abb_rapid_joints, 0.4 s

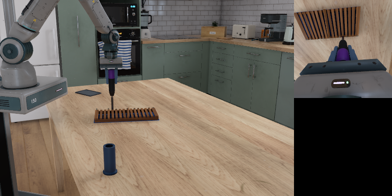R joints -14 31 31 120 -26 35 -50, 385 277 173, -1 1 -100, -91 -40 0, 31. Torso joints 564. Base. Camera 990 -1156 513, -27 93 -27, 96 28 0
MoveAbsJ [-14.4,31.4,30.9,120.3,-26.3,35.0,-50.1], vmax, fine, tool0;
g_MoveTo 31.4;
Set_torso [564.0];
Set_base [0.0,0.0,0.0];

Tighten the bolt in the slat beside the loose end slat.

MoveAbsJ [-13.8,33.1,31.7,116.9,-25.0,39.6,-52.0], vmax, fine, tool0;
g_MoveTo 21.5;
